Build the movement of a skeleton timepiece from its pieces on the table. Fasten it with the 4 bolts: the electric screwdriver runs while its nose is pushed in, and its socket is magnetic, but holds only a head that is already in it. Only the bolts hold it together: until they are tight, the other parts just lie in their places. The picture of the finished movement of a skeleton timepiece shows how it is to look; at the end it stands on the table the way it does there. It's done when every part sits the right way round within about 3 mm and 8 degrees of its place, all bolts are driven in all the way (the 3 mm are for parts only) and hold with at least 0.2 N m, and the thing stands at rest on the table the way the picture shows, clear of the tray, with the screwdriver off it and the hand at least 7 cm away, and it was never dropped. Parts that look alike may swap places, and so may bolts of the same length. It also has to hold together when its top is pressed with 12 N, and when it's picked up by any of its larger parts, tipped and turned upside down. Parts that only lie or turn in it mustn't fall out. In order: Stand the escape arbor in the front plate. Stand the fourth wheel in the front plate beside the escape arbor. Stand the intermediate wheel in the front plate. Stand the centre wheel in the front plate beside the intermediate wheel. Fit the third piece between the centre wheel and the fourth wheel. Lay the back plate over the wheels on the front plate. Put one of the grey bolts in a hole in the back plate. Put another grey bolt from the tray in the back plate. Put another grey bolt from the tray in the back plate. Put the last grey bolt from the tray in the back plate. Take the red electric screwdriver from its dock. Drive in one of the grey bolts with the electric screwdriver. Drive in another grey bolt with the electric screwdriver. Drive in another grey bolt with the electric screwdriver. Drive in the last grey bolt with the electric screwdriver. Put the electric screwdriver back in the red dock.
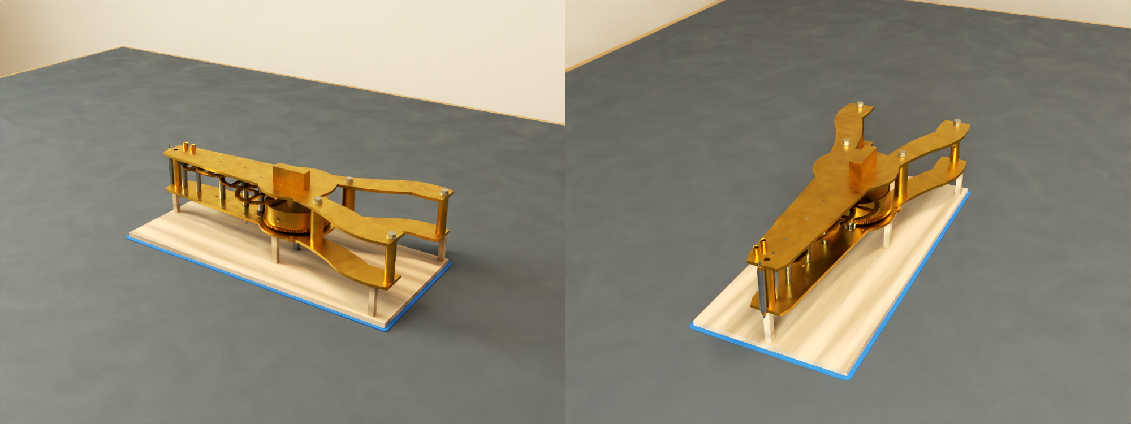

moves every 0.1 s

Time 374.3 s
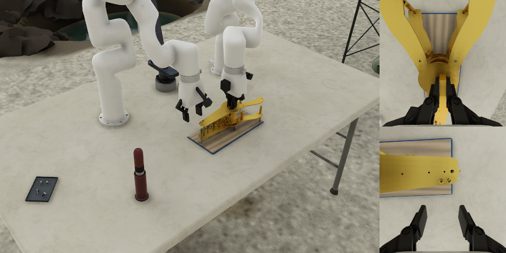C536 R505729578508599491426500433059e420614620 L545722588504600504570500429011e556619683

L499502499
L500502500
L500500500500499500500
hold
hold
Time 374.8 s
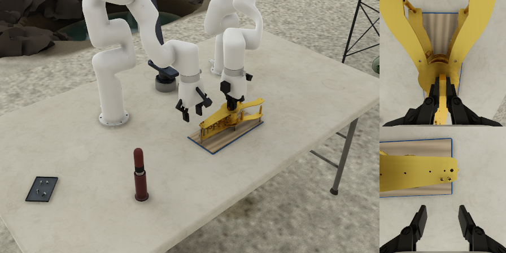C536 R505729578508599491426500433059e420614620 L545723588504600505571501430011e557619682

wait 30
L499498500
L499498501
L499499501
L501500500
L501500499
